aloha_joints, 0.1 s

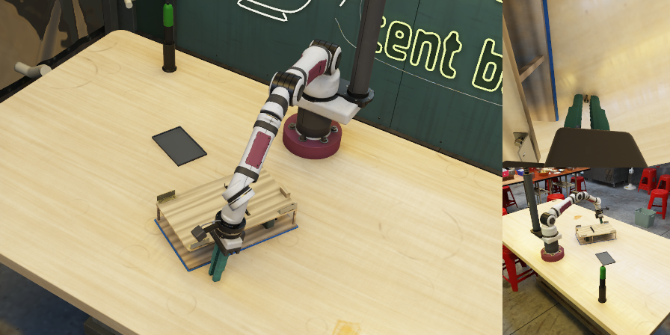R joints -8 69 51 -25 59 -152, 586 49 14, 18 -11 -98, 51 86 0, 10. Camera 1498 624 1301, -66 -36 -66, -52 85 5
[-0.138, 1.209, 0.896, -0.442, 1.026, -2.646, 0.12]

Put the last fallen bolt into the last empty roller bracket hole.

[-0.138, 1.210, 0.896, -0.442, 1.026, -2.646, 0.00]
